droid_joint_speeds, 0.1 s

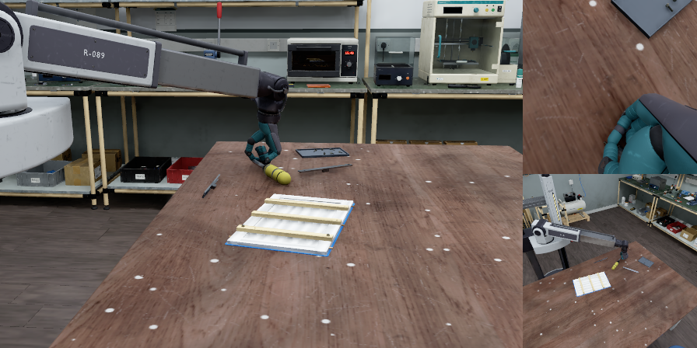R joints -54 79 309 11 -78 29, 437 659 773, -66 -14 -74, 65 39 -65, 0, tips 18 43 102, 20 54 102, 7 33 72, -8 29 65, -17 31 58. Torso joints 645. Base. Camera 604 -920 1165, -8 96 -26, 100 9 0

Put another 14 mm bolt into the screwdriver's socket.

[0.02, 0.00, 0.012, 0.01, -0.05, -0.05, 1.00, -0.001, 0.012, -0.007, -0.001, -0.016, 0.002, 0.000, -0.002, -0.011, 0.000, 0.000, 0.000, 0.000, 0.000, 0.000, 0.000, 0.000, 0.000, 0.00]
